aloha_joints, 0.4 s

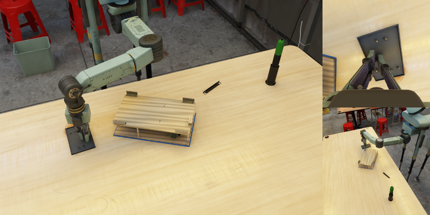R joints -10 97 92 86 83 88 119, 709 -313 780, 0 0 -100, -25 -97 0, 6. Torso joints 570. Base. Camera 1618 -281 1713, -70 23 -68, 34 94 -3
[-0.173, 1.696, 1.612, 1.495, 1.447, 1.538, 2.080, 0.05, 0.570, 0.000, 0.000, 0.000]

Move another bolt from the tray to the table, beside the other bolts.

[-0.205, 1.733, 1.578, 1.529, 1.413, 1.571, 2.083, 0.05, 0.570, 0.000, 0.000, 0.000]
